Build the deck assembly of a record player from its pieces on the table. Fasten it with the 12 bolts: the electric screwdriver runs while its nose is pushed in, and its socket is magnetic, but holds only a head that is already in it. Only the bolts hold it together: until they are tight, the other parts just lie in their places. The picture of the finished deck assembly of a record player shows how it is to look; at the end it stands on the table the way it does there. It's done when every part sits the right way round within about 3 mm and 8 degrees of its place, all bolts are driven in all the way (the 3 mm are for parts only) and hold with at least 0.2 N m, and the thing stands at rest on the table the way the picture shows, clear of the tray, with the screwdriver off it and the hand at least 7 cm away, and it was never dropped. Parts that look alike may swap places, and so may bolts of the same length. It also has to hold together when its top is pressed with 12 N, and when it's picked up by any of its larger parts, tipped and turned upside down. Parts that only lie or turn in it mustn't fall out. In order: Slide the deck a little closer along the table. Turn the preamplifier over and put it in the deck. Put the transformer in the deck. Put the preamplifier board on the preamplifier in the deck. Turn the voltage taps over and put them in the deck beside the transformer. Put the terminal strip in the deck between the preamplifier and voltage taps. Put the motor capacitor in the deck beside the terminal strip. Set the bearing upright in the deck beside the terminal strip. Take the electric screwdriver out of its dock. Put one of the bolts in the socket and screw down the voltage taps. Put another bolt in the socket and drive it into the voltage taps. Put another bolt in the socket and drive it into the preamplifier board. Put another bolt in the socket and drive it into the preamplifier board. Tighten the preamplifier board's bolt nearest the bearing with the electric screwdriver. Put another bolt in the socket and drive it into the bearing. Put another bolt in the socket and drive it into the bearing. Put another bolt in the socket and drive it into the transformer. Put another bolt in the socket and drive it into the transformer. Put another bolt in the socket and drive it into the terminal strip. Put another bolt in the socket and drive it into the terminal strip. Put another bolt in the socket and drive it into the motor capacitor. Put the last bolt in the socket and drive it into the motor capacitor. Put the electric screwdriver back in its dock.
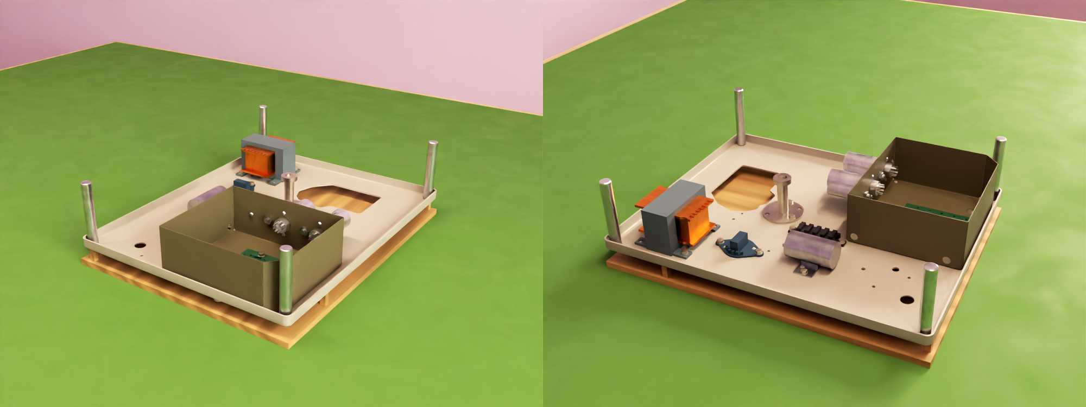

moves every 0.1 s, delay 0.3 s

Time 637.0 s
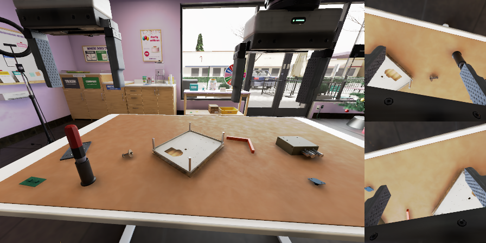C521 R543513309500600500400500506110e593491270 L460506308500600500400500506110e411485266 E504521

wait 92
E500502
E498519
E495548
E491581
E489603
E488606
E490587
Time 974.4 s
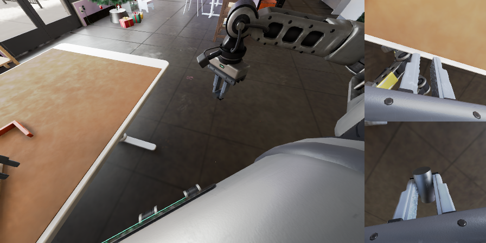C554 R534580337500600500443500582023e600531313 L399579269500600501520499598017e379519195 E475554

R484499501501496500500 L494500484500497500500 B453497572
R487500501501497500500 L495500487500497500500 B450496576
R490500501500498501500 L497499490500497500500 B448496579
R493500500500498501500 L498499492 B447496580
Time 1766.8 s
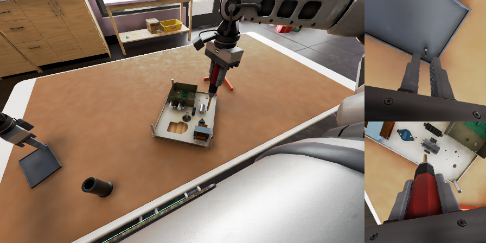C554 R534575348498600499451500587031e598518315 L364616305499600500409499542016e383537239 E475554

hold
hold
hold
hold
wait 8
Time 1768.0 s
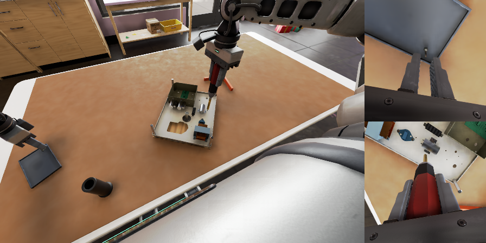C554 R534575348498600499451500587031e598518315 L364616305499600500409499542016e383537239 E475554

hold
hold
hold
hold
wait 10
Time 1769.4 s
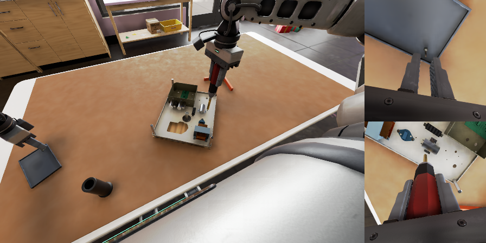C554 R534575348498600499451500587031e598518315 L364616305499600500409499542016e383537239 E475554

R499500500 L500501498500500500493
R497502501 L499502496
R496503502 L498504494500500500484
R495503502 L497505493
R497502501 L498505494
R499501501 L499505497
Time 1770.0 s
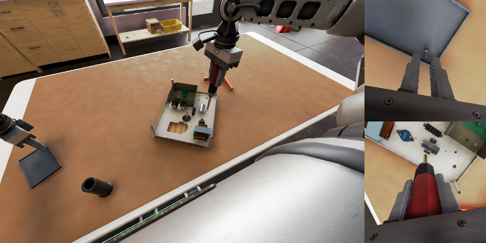C554 R533575349498600499451500587031e597518315 L364617304499600500409499542016e382537238 E475554

R500501500 L501504499
R500502500 L501503500
R500502500
R500503500 L499502498
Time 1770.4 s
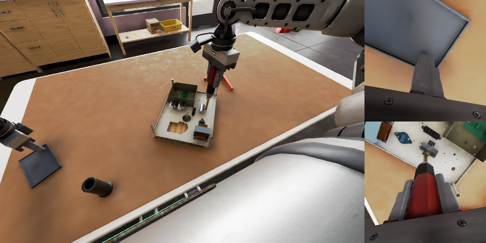C554 R532577349498600499451500587031e597518316 L363619302499600500409499542000e382538237 E475554

R500502500 L499502496
R500501500 L498502494
L498502494
R500499500 L498502494
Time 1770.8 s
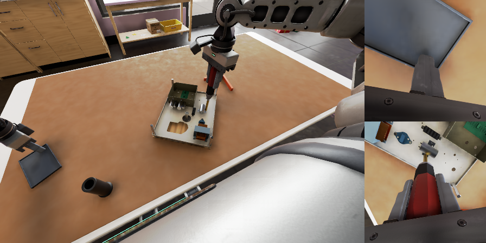C554 R532578349498600499451500587031e596519316 L363619301499600500409499542000e382538237 E475554

hold
hold
L500499499
L499495498
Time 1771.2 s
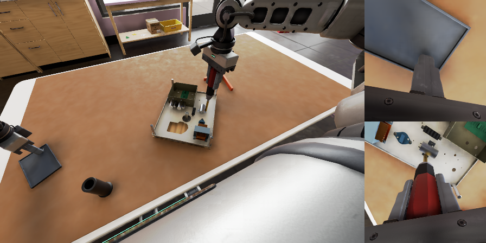C554 R532579349498600499451500587031e597519316 L363619299499600500409499542000e381537235 E475554

L499493499
L500495500
hold
hold
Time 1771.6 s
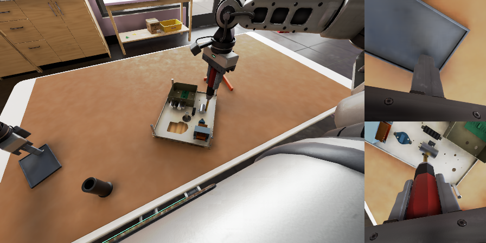C554 R532579349498600499451500587031e597519316 L362617299499600500409499542000e381536234 E475554

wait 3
R500500500 L500499501500498500514
R500504500e499497501 L501498504500492500509
R499506500 L502497506500487500516
R500507500 L502498507500486500500
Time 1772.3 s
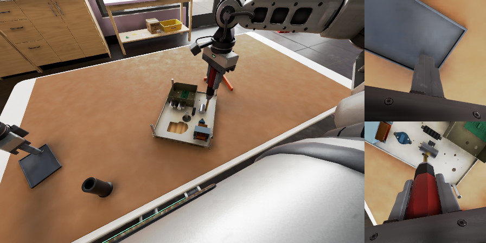C554 R532579349498600499451500587031e597519316 L363617299499600500409499542000e381536234 E475554

R500507500 L501499505500488500500
hold
R500505500 L500499501
hold
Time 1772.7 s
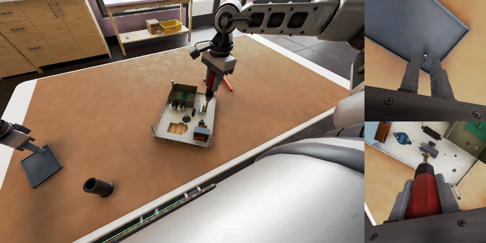C554 R532581349499600499451500587031e596519317 L363618302499600500403499525016e382537237 E475554

hold
hold
R500505500
hold
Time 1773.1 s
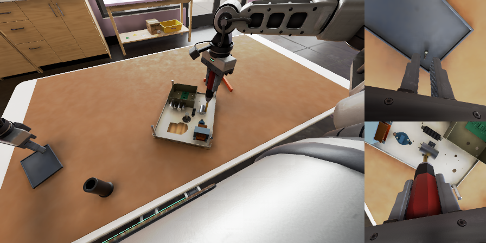C554 R532581349499600499451501587031e596519317 L363617302499600500403499522016e382537237 E475554

R500506500
hold
hold
R501506500
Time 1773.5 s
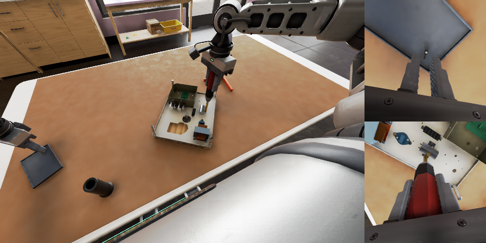C554 R532582349499600499451501587031e596519317 L363617302499600500403499523016e382537237 E475554

hold
hold
R501507500
hold
